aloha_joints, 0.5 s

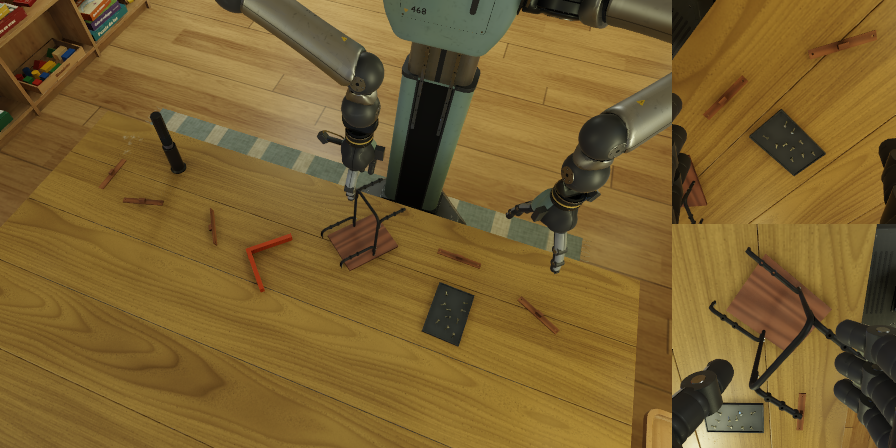R joints 104 23 -111 114 -70 5 -3, 446 -80 257, -1 0 -100, -100 -5 1, 69, tips 0 -44 145, 23 42 147, 0 42 146, -23 42 147. L joints 119 59 -132 116 -69 6 3, 456 343 262, 0 0 -100, 77 64 0, 126, tips 0 76 145, 23 -74 147, 0 -74 147, -23 -74 147. Torso joints 838. Base. Camera 1101 117 1143, -50 -19 -85, -36 93 0
[2.073, 1.027, -2.298, 2.027, -1.204, 0.103, 0.047, 1.00, 0.000, 0.076, 0.145, 0.023, -0.074, 0.147, 0.000, -0.074, 0.147, -0.023, -0.074, 0.147, 1.810, 0.406, -1.946, 1.994, -1.223, 0.089, -0.057, 0.55, 0.000, -0.044, 0.145, 0.023, 0.042, 0.147, 0.000, 0.042, 0.146, -0.023, 0.042, 0.147, 0.838, 0.000, 0.000, 0.000]

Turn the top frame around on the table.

[2.078, 1.027, -2.296, 2.028, -1.209, 0.107, 0.049, 1.00, 0.000, 0.076, 0.145, 0.023, -0.074, 0.147, 0.000, -0.074, 0.147, -0.023, -0.074, 0.147, 1.810, 0.401, -1.930, 2.032, -1.233, 0.081, 0.580, 0.55, 0.000, -0.044, 0.145, 0.023, 0.042, 0.147, 0.000, 0.042, 0.146, -0.023, 0.042, 0.147, 0.835, 0.000, 0.000, 0.000]
